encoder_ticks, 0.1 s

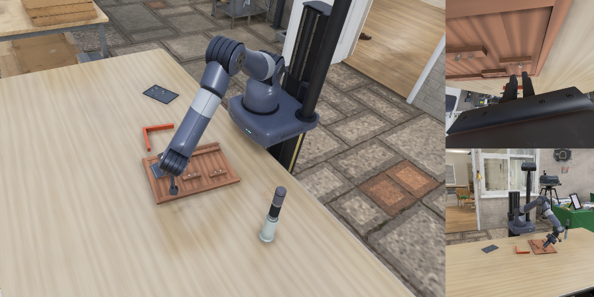R joints -24 67 63 -33 79 -53, 542 87 816, -14 -64 -75, 99 -2 -16, 13. Torso joints 500. Base. Camera 844 817 1641, -44 -59 -68, -84 54 8
1772,2812,2765,1673,2948,1443,13,500,0,0,2048

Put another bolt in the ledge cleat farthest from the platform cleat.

1818,2773,2810,1699,2935,1412,13,500,0,0,2048
